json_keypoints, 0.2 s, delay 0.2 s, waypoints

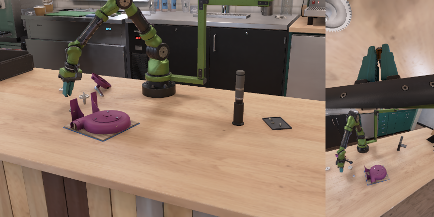R 293 -339 51, 3 -30 -95, 93 -33 14, 11. Camera 1647 825 614, -84 -41 -36, -43 90 -2
{"arm": {"points": [288.9, -302.9, 164.8, 278.5, -334.1, 48.4, 307.4, -344.3, 52.7]}}

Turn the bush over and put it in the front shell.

{"arm": {"points": [281.1, -333.6, 170.9, 294.6, -337.3, 50.9, 319.4, -349.4, 57.4]}}
